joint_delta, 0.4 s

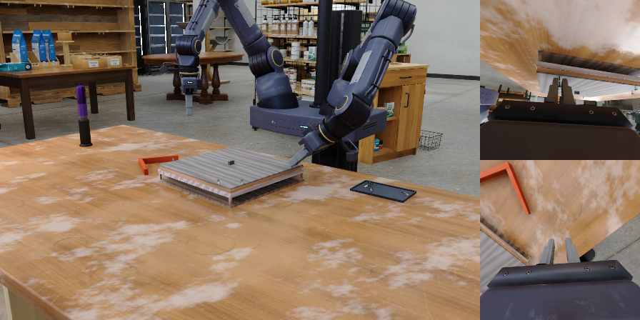R joints 1 26 -3 108 -27 46 55, 444 -250 147, 3 0 -100, -64 -77 -2, 21. L joints 30 50 7 84 22 58 -126, 509 240 73, 4 -72 -70, 100 6 0, 6. Torso joints 506. Base. Camera 1568 932 431, -74 -62 -27, -64 76 0

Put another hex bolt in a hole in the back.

L500500501505501496499494 B500500500
